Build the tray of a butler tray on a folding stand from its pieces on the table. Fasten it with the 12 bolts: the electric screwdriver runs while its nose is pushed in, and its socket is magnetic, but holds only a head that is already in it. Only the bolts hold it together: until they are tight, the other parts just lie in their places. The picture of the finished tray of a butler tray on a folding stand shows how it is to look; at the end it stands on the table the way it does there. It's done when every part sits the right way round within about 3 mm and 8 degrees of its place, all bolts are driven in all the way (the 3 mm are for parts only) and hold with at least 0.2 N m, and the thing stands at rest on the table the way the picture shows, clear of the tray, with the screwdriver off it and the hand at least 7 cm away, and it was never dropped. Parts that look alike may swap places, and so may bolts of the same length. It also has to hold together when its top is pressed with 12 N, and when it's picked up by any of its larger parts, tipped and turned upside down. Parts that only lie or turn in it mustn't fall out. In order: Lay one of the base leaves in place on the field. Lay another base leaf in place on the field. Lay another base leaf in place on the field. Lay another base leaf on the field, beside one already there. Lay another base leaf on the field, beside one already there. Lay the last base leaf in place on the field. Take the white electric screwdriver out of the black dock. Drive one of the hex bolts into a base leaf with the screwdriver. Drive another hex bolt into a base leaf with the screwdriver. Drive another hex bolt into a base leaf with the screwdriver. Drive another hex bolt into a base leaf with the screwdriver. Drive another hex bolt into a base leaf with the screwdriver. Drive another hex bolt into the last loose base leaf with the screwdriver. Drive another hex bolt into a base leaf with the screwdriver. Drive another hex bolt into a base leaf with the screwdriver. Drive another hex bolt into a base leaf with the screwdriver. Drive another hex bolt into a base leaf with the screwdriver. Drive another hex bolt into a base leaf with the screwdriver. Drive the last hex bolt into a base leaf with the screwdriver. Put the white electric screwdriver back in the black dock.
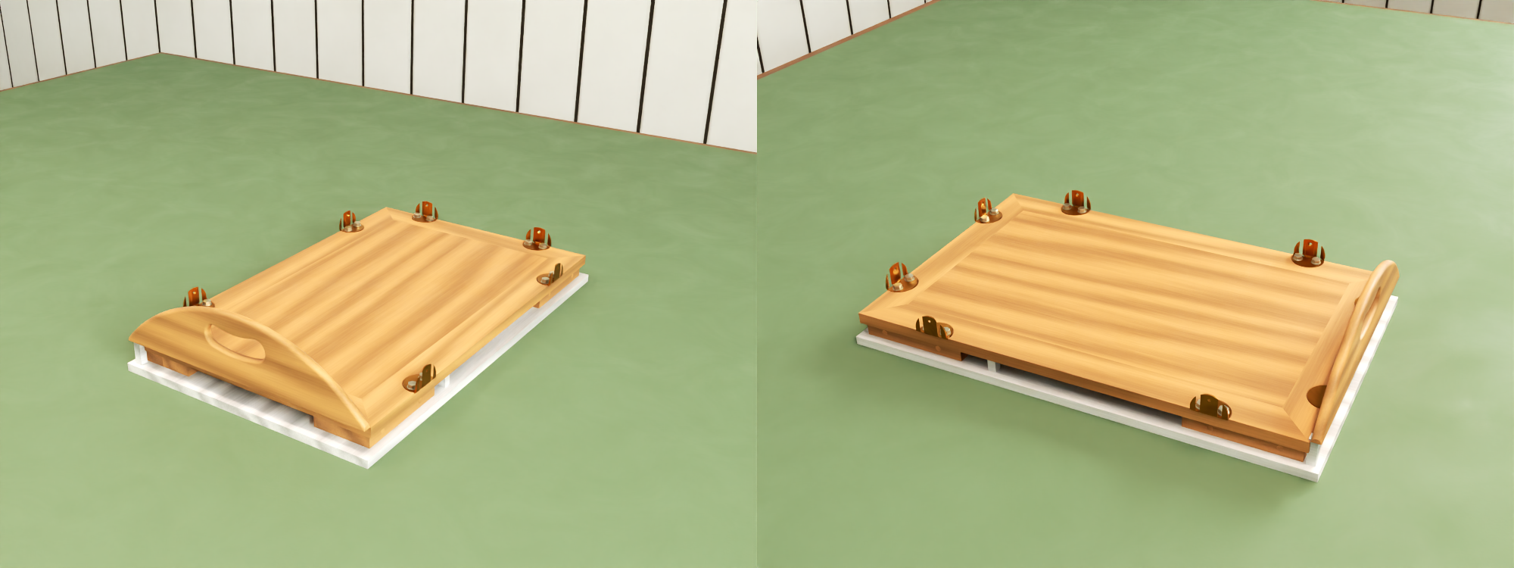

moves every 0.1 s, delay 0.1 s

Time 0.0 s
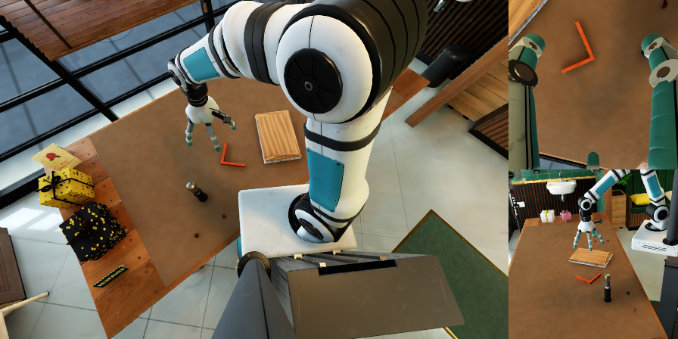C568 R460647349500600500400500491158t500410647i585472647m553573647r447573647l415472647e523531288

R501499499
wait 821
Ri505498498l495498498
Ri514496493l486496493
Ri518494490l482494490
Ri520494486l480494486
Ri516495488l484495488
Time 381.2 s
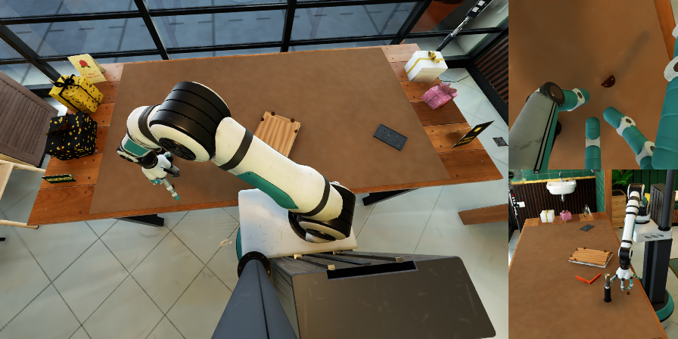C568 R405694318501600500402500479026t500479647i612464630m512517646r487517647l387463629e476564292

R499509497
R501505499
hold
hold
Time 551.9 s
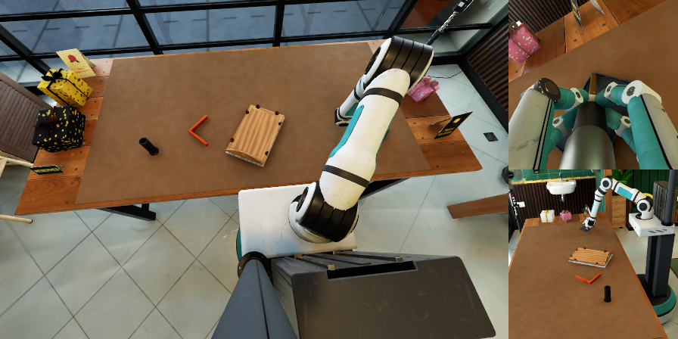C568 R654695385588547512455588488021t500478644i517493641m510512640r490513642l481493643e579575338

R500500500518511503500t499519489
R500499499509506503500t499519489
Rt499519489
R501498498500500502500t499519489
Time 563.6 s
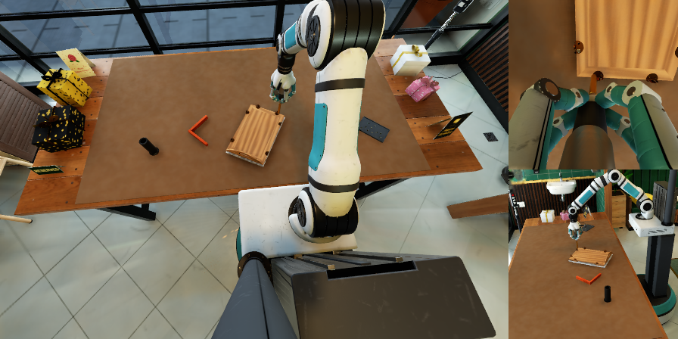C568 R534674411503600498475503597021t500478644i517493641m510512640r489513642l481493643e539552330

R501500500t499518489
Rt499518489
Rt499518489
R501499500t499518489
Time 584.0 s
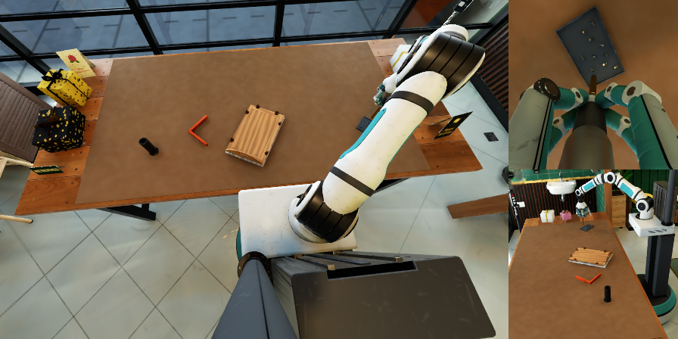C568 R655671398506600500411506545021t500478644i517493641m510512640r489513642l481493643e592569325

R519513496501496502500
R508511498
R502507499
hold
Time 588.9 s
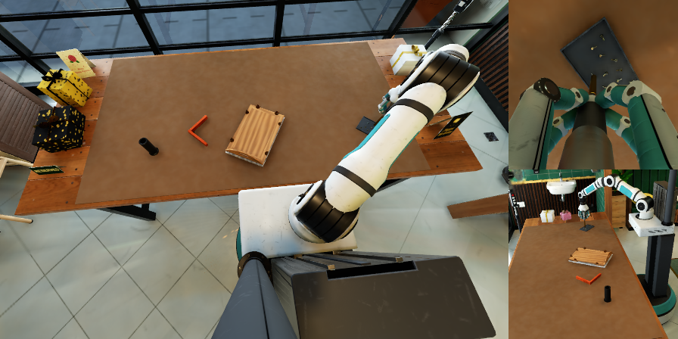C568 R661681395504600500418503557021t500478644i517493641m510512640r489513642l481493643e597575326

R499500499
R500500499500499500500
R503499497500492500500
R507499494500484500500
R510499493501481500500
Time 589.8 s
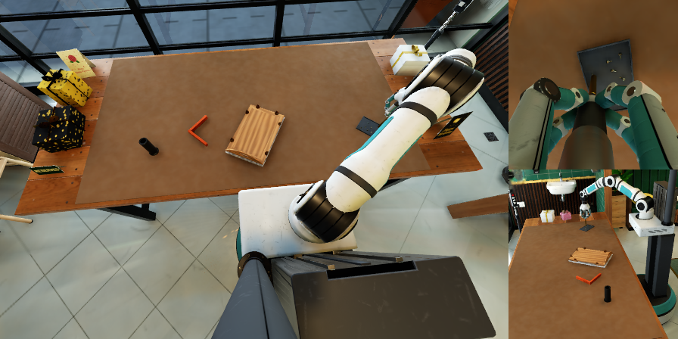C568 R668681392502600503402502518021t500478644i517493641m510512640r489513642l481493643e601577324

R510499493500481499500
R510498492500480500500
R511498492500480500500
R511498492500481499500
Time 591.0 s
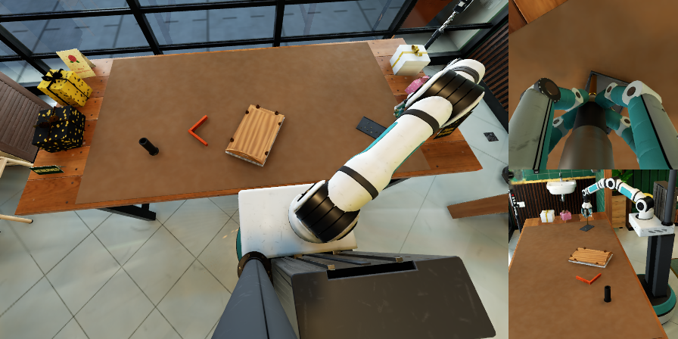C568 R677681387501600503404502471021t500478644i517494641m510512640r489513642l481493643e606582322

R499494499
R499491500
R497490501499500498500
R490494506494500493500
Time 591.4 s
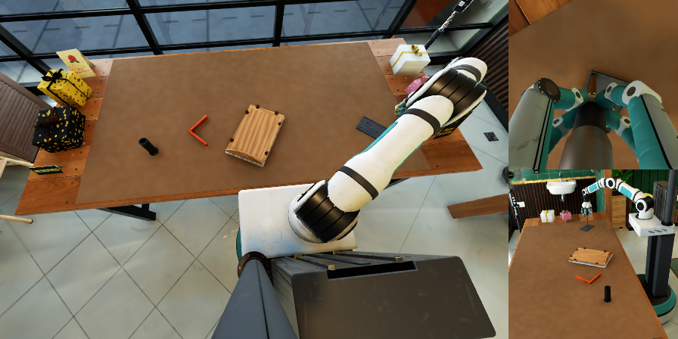C568 R677678388503600501404503471021t500478644i517493641m510512640r489513642l481493643e605580322

R482498511489501487500
R478501515487500483500
R478502514487499481500
R477505511487498479500
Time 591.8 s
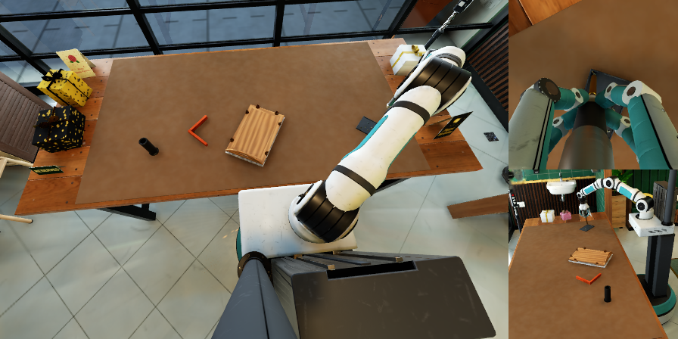C568 R670679393524596485407519469021t500478644i517493641m510512640r489513642l481493643e595579329

R476508508488497478500t499519488
R475511505490495477500
R474512502492493477500
R474513498494490477500
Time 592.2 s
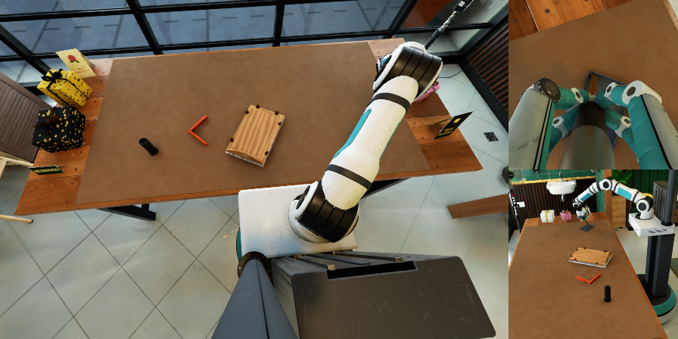C568 R661684395556579474420543458021t500478644i517493641m510512640r489513642l481493643e584578337

R476514494496489478500
R479513490499487481500
R482512487501485483500
R486510483504484486500
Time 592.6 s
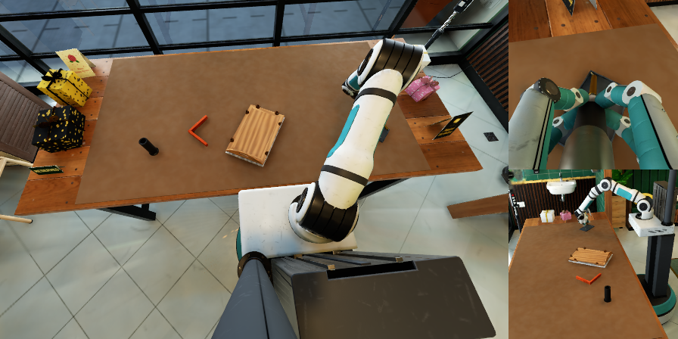C568 R652690391582556489449564442021t500478643i517493641m510512640r489513642l481493643e576576340

R489508481507483490500
R493504479510484495500
R495502480511486498500
R497500488507492500500
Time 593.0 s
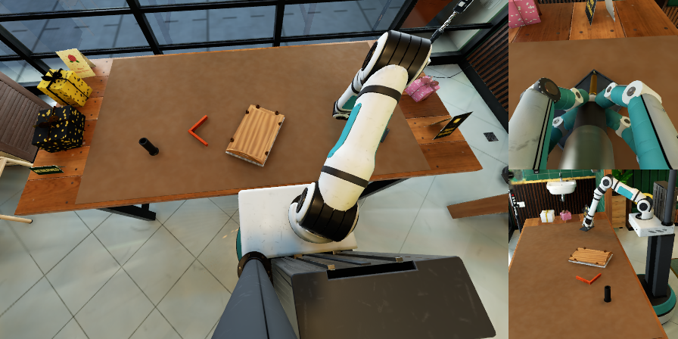C568 R650692385586549513466574442021t500478643i517493641m510512640r489513642l481493643e577570336

hold
hold
R500499499500500500500
hold
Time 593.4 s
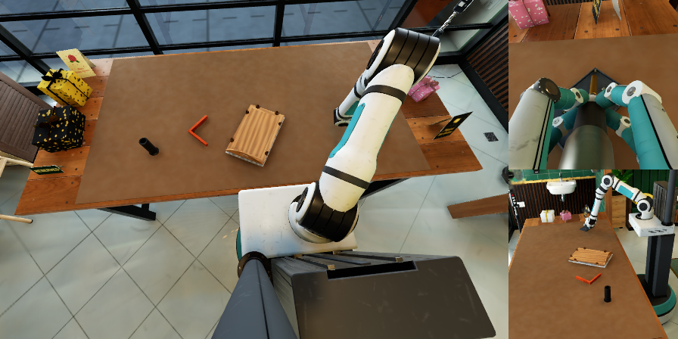C568 R649692384586549516467575443021t500478643i517493641m510512640r489513642l481493643e577569335

hold
R499498499
hold
hold
hold
hold
hold
hold
hold
hold
Rl526505483
hold
Ri476505484r512480484
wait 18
R500499499
R503500498500498500500
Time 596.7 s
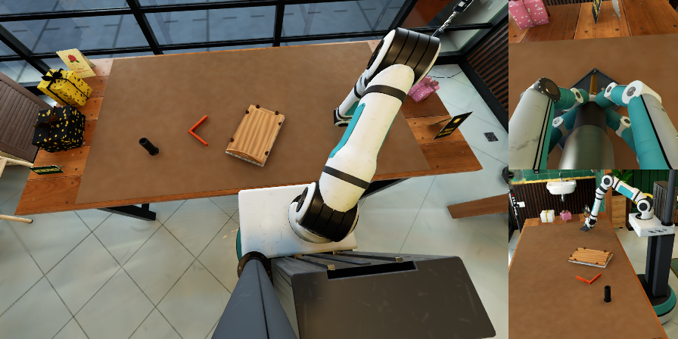C568 R649692384586549516467575443021t500478643i517493641m510512640r489513642l481493643e577569335

R506501496500497500500i477506484
R507502496501497500500t499519489
R507502496501497499500l526504483
R505502498
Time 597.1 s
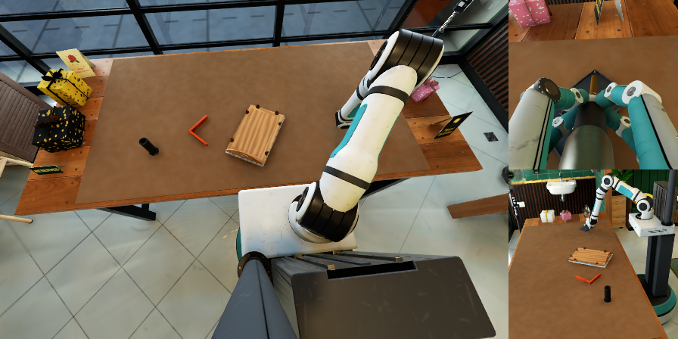C568 R652694383585549519470576442021t500478644i517493641m510512640r489513642l481493643e580570334

R503501499
hold
hold
hold
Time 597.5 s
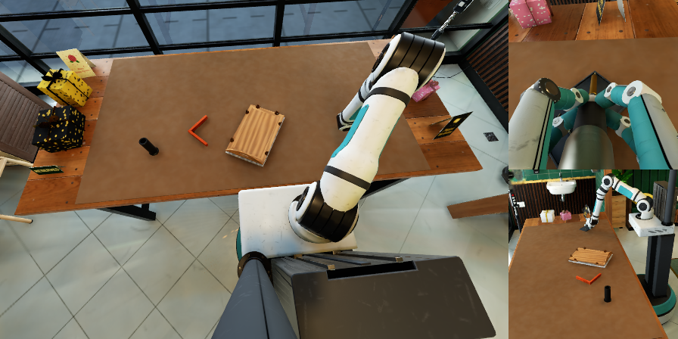C568 R653695383585548520471576442021t500478644i517493641m510512640r489513642l481493643e581571335

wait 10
Rt499519489
R500499499t499519489
R501499499t499519489l526505483
R501500499t499519489
R501501499t499519489
R502501499t499519489
Rt499519489
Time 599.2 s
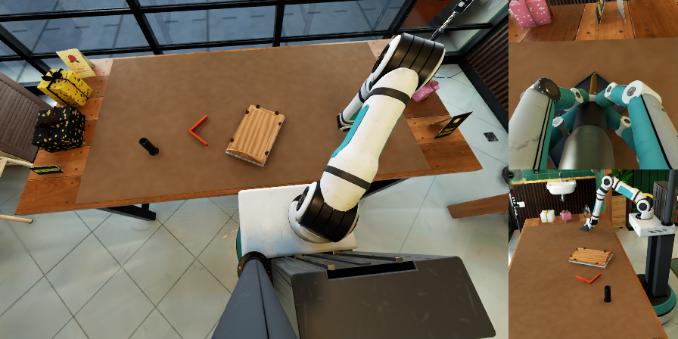C568 R654695383586548520471576442021t500478644i517493641m510512640r489513642l481493643e582572335

R502500499499499501500t499519489
R502500499491495500500
R501500498483490498500
R501500498479488497500
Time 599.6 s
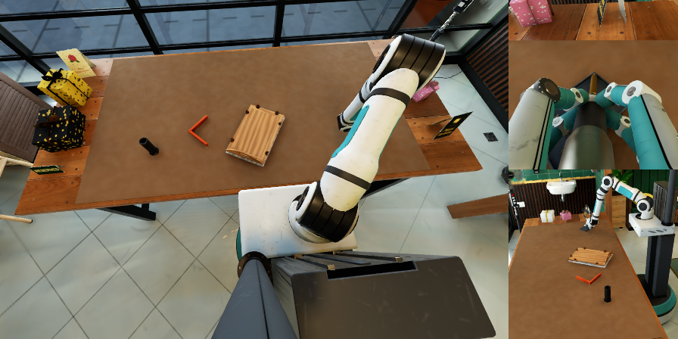C568 R655695383585548520476571434021t500478644i517493641m510512640r489513642l481493643e582571335

R501500499478488497500
R500499499478487497500
R500499498479488497500
R500499498487492499500
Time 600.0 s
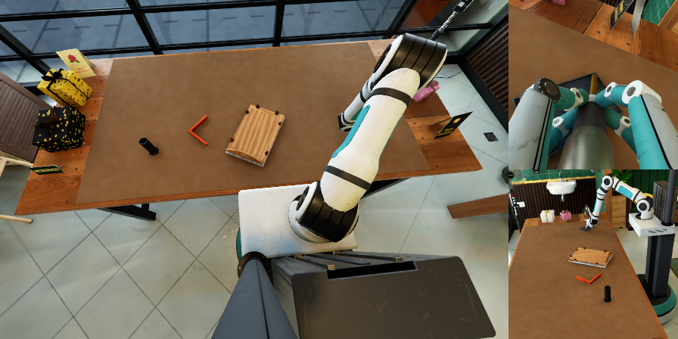C568 R655695382585549521495546412021t500478644i517493641m510512640r489513642l481493643e582571334

R500499499495497501500
R501498499
R501497500
R501497499
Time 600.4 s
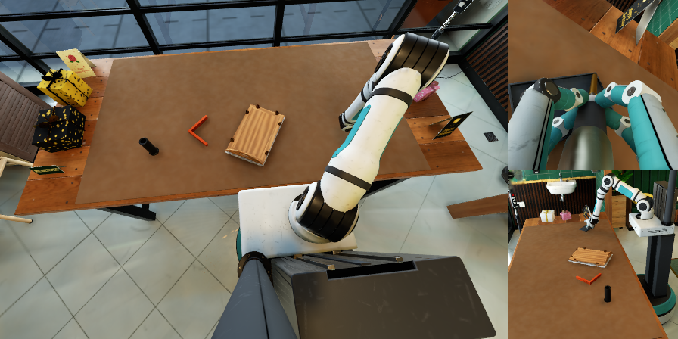C568 R655695382584550521499539408021t500478644i517493641m510512640r489513642l481493643e582570334

R501497499
R499496499
R496495499
R493495498
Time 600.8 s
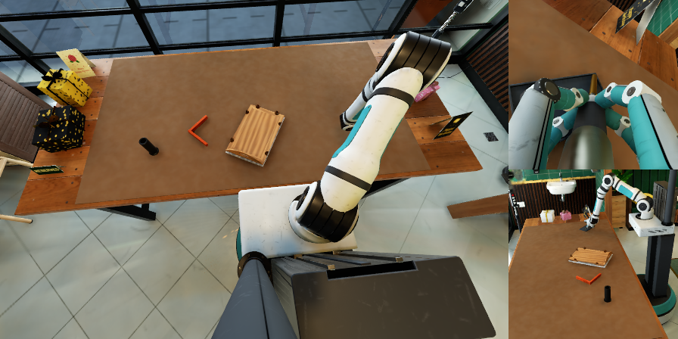C568 R655694382584551521499539408021t500478644i517493641m510512640r489513642l481493643e582569333

R491496497
R491497498t499519489
R492498499t499519489
R495498499t499519489
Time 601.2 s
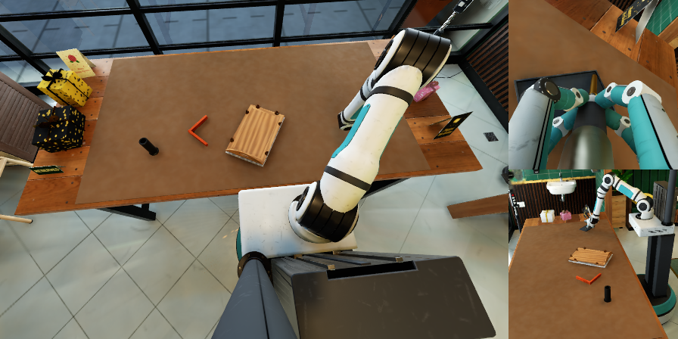C568 R651693382584551520499539408021t500478644i517493641m510512640r489513642l481493643e580568333

Rt499519489
Rt499519489
Rt499519489
Rt499519489
Rt499519489
Rt499519489
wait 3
Rr512480483
hold
hold
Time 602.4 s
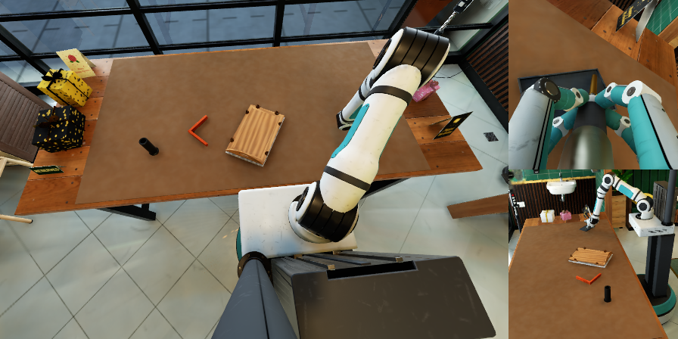C568 R651693382584551520499539408021t500478644i517493641m510512640r489513642l481493643e579568333

Ri477505484
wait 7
Rl526504482
hold
hold
hold
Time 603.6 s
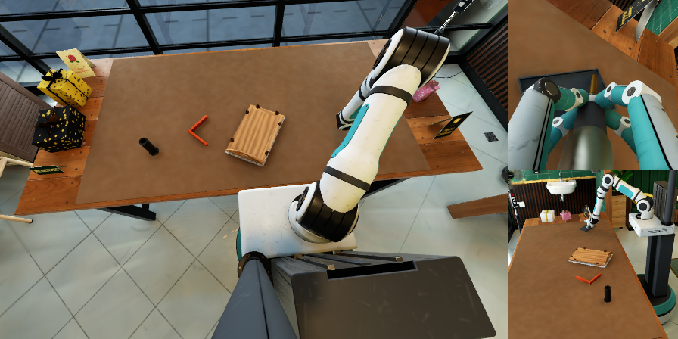C568 R651693382584551520499539408021t500478644i517493641m510512640r489513642l481493643e579568333

hold
Rl526505482
hold
hold
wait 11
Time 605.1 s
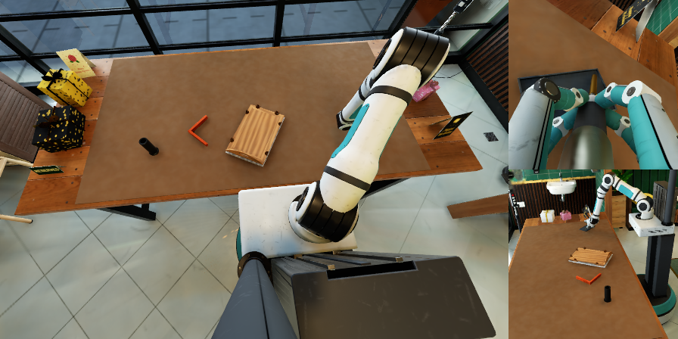C568 R651693382584551520499539408021t500478644i517493641m510512640r489513642l481493643e579568333

hold
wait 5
R500496499
R500487498501500500500
R497477499503501499500
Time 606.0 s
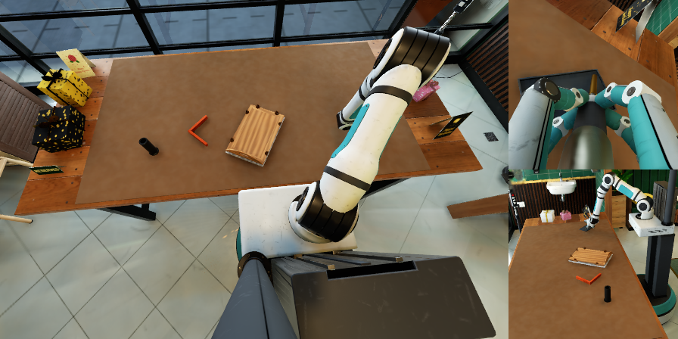C568 R651691381584551521499539408021t500478644i517493641m510512640r489513642l481493643e579566332

R483470503507504501500
R468470507511507503500t499519489m488484486
R457478509514510504500t499519489
R451487509515511506500t499519489
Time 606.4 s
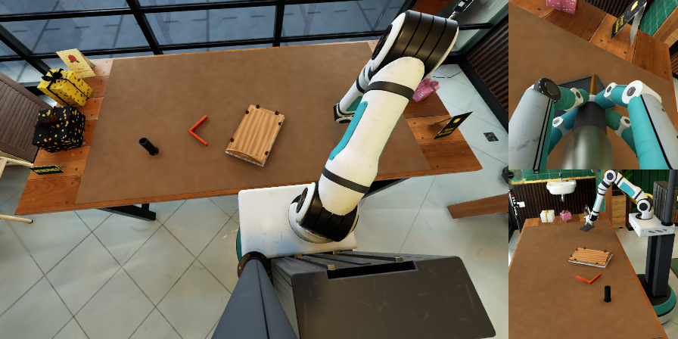C568 R639680385584550520489553416021t500478644i517493641m510512640r489513642l481493643e569557330

R449491510515511506500t499519489
R450492512515512506500t499519489
R451493512515512507500t499519489
R452494512515512508500t499519489
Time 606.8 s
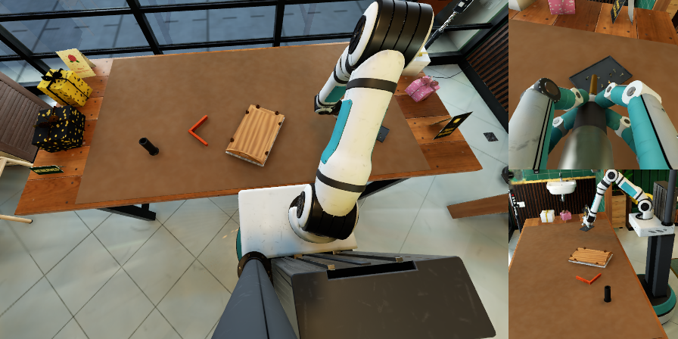C568 R617677389583553518470568433021t500478644i517493641m510512640r489513642l481493643e556554330

R451495512516513508500t499519489r513480483
R450496512516514508500t499519489
R450496513516514509500t499519489
R451495514516515510500t499519489
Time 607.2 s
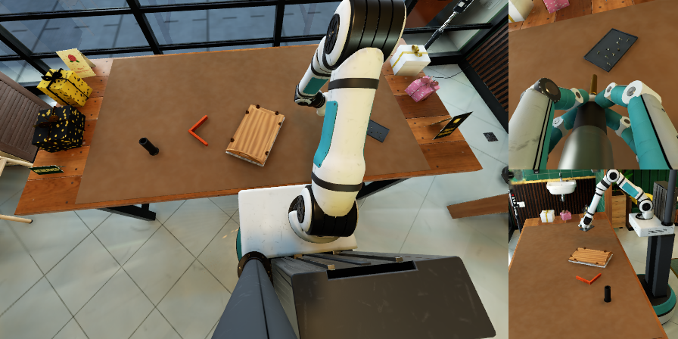C568 R596675395579559515451577459021t500478644i517493641m510512640r489513642l481493643e545552330

R452494514516516510500t499519489
R454493515516516511500t499519489i477505485
R455491514516517512500t499519489
R456490513515518512500t499519489
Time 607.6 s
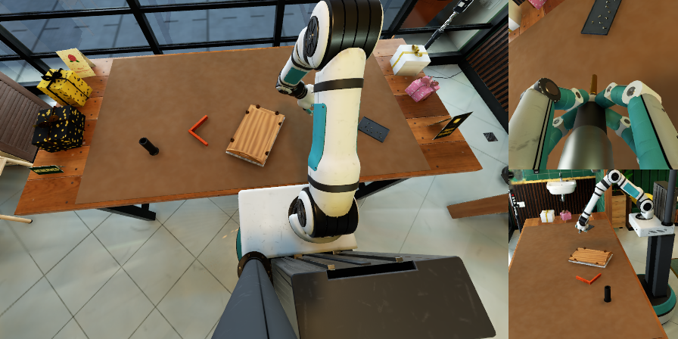C568 R575673401573567512433574492021t500478644i517493641m510512640r489513642l481493643e537552329

R456490513515518512500t499519489
R457491513515519513500t499519489
R458492513514520514500t499519489
R458492513513521515500t499519489
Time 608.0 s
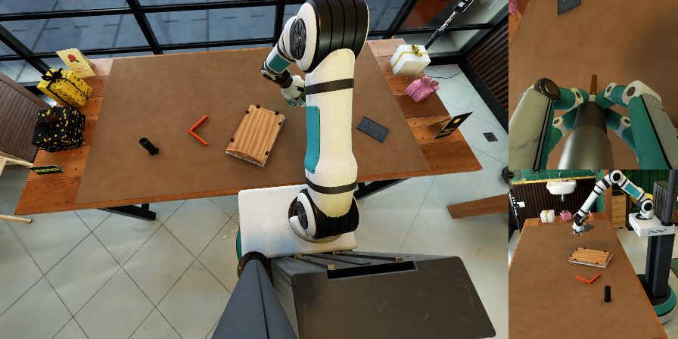C568 R555670407562578508424558528021t500478644i517493641m510512640r489513642l481493643e532552328

R460492514512521515500t499519489
R461492515511521515500t499519489
R464492514510522516500t499519489
R465492513509523516500t499519489
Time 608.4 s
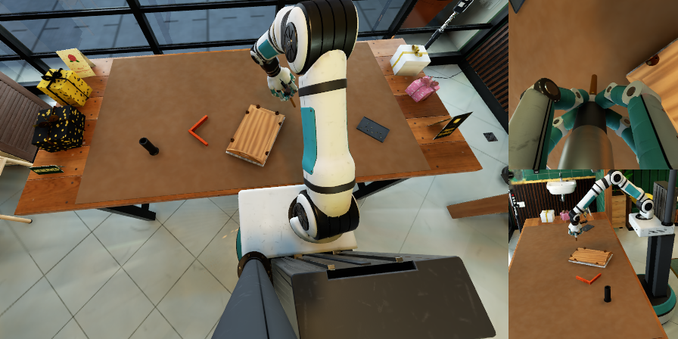C568 R537667413546589505428534561021t500478644i517493641m510512640r489513642l481493643e529553329

R465494513507523516500t499519489
R463496513506522516500t499519489
R464496513505522516500t499519489
R467496512504523516500t499519489
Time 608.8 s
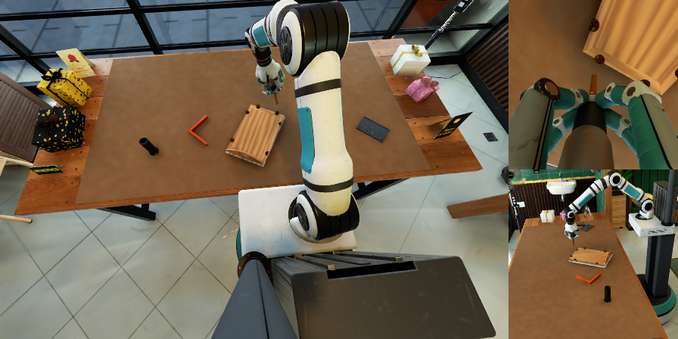C568 R520666419526597501448513585021t500478644i517493641m510512640r489513642l481493643e527556331

R472498511502521515500t499519489
R476501509501518514500t499519489
R482504507500513510500t499519489
R487506505500509507500t499519489
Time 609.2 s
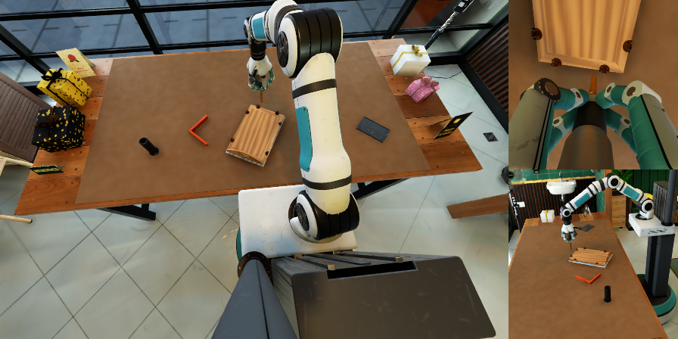C568 R507667423506600498473504596021t500478644i517493641m510512640r489513642l481493643e527560335

R493508503499505504500t499519489
R498507501t499519489
R500504500t499519489
Rt499519489
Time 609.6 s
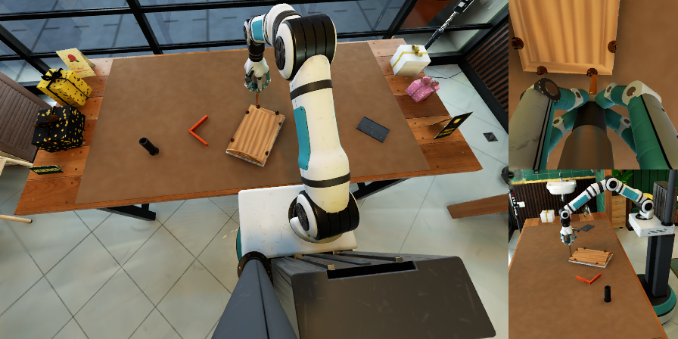C568 R506670424504600497475504597021t500478644i517493641m510512640r489513642l481493643e527563337

Rt499519489
Rt499519489
Rt499519489
Rt499519489
Rt499519489
Rt499519489i478506485
Rt499519489
Rt499519489
Rt499519489m488483486
Rt499519489
Rt499519489
Rt499519489
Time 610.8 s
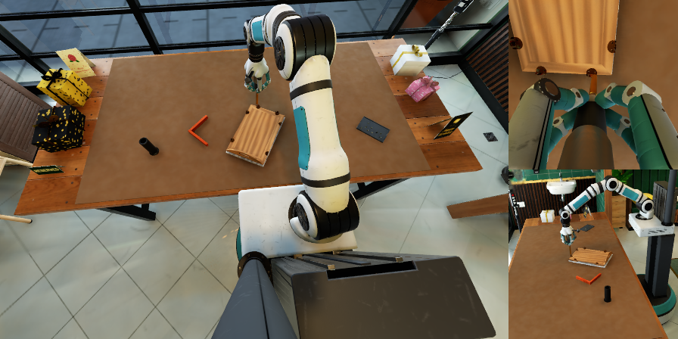C568 R506670424504600497475504597021t500478644i517493641m510512641r489513642l481493643e527563337

Rt499519489
Rt499519489
Rt499519489
Rt499519489
Rt499519489
Rt499519489
R501499499t499519489
R501502498t499519489
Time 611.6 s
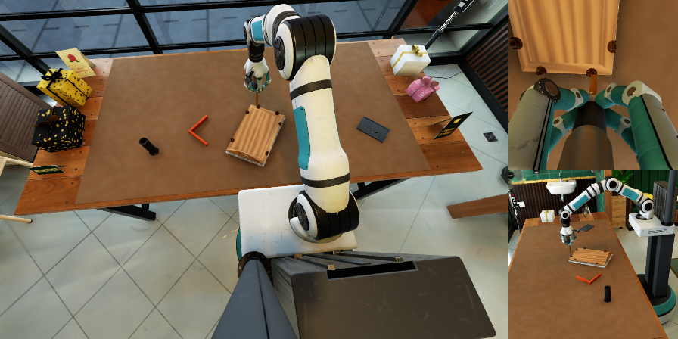C568 R506671424504600497475504597021t500478644i517493641m510512641r489513642l481493643e527563337

R501504498t499519489
R501505498t499519489
R501504499t499519489
R501503499t499519489
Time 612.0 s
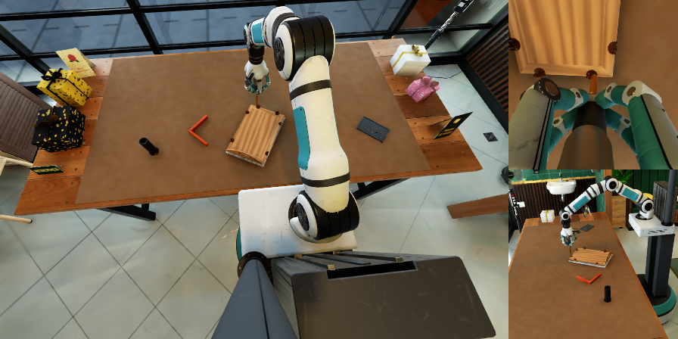C568 R506674424504600497475504597021t500478644i517493641m510512641r489513642l481493643e526564337

Rt499519489
R501499500t499519489
R501499500t499519489
Rt499519489
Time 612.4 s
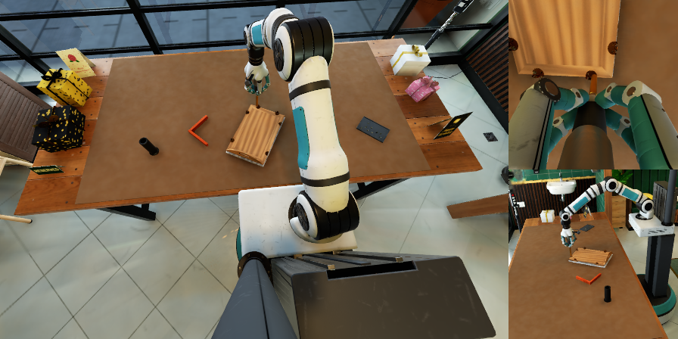C568 R506674424504600497475504597021t500478644i517493641m510512641r489513642l481493643e526565338

R501499499t499519489
Rt499519489
R501499499t499519489
R501500499t499519489
